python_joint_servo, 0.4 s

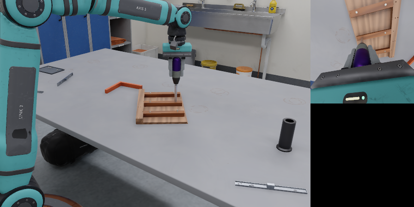R joints -5 8 96 0 76 -54, 730 60 151, 0 0 -100, -85 52 0, 35. Base. Camera 40 -858 526, 49 77 -41, 84 -54 -1
arm.servo_j([-0.088, 0.138, 1.671, 0.004, 1.332, -0.935])
arm.gripper.move(0.035)
base.move(0.000, 0.000, 0.000)

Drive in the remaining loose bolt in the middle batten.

arm.servo_j([-0.088, 0.139, 1.669, 0.003, 1.337, -0.933])
arm.gripper.move(0.025)
